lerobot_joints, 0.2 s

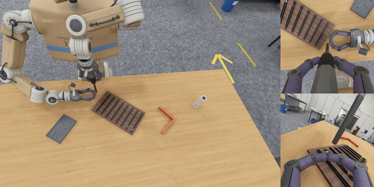R joints 32 31 -56 97 -38 19 99, 321 27 830, -2 99 -14, 92 7 38, 0, tips 0 -7 130, 0 6 130. L joints 134 -4 -104 94 -70 42 -88, 323 33 992, -4 2 -100, -13 -99 -2, 23, tips 0 19 145, 0 -21 146. Torso joints 421. Base. Camera 785 117 1637, -46 21 -86, 20 97 12
{"right_j1.pos": 32.1, "right_j2.pos": 30.7, "right_j3.pos": -56.0, "right_j4.pos": 97.2, "right_j5.pos": -37.6, "right_j6.pos": 18.8, "right_j7.pos": 98.9, "right_grip.pos": 0, "right_thumb_x.pos": 0.0, "right_thumb_y.pos": -7.3, "right_thumb_z.pos": 129.7, "right_index_x.pos": 0.0, "right_index_y.pos": 5.8, "right_index_z.pos": 130.2, "left_j1.pos": 133.9, "left_j2.pos": -4.2, "left_j3.pos": -104.0, "left_j4.pos": 94.2, "left_j5.pos": -69.9, "left_j6.pos": 41.7, "left_j7.pos": -87.5, "left_grip.pos": 18, "left_thumb_x.pos": 0.0, "left_thumb_y.pos": 18.6, "left_thumb_z.pos": 145.2, "left_index_x.pos": 0.0, "left_index_y.pos": -20.8, "left_index_z.pos": 146.3, "t1.pos": 421.3, "forward.pos": 0.0, "left.pos": 0.0, "turn_left.pos": 0.0}

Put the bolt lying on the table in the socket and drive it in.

{"right_j1.pos": 28.8, "right_j2.pos": 28.9, "right_j3.pos": -52.6, "right_j4.pos": 94.5, "right_j5.pos": -38.8, "right_j6.pos": 22.5, "right_j7.pos": 111.2, "right_grip.pos": 0, "right_thumb_x.pos": 0.0, "right_thumb_y.pos": -4.8, "right_thumb_z.pos": 128.6, "right_index_x.pos": 0.0, "right_index_y.pos": 0.2, "right_index_z.pos": 126.5, "left_j1.pos": 134.2, "left_j2.pos": -6.0, "left_j3.pos": -103.8, "left_j4.pos": 93.1, "left_j5.pos": -70.0, "left_j6.pos": 42.4, "left_j7.pos": -88.0, "left_grip.pos": 6, "left_thumb_x.pos": 0.0, "left_thumb_y.pos": -4.1, "left_thumb_z.pos": 134.5, "left_index_x.pos": 0.0, "left_index_y.pos": 13.7, "left_index_z.pos": 129.0, "t1.pos": 421.4, "forward.pos": 0.0, "left.pos": 0.0, "turn_left.pos": 0.0}
